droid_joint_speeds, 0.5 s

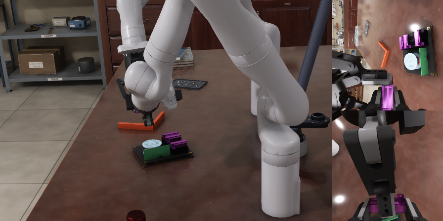R joints 32 33 -5 88 -35 53 81, 424 112 973, -15 51 -85, 99 13 -10, 49. L joints -45 35 -45 130 -66 37 50, 417 135 968, 18 -83 -53, -17 51 -85, 14. Camera 175 1571 1524, 12 -92 -36, -99 -10 -7

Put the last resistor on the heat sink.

[0.00, 0.00, 0.00, 0.00, 0.00, 0.00, 0.00, 0.54, 0.00, 0.00, 0.00, 0.00, 0.01, 0.00, -0.01, 0.67]
